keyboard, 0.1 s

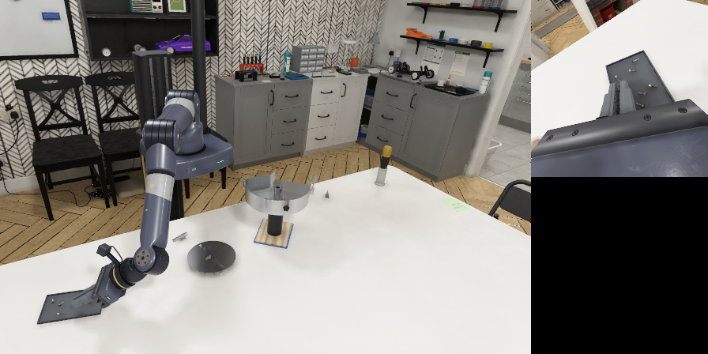R -446 735 668, -84 51 -16, -16 3 99, 6. Base. Camera 776, 2 46 89, 100 -5 0

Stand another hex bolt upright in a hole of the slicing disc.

> d14 r8 w11 k3 e4 l2 x6
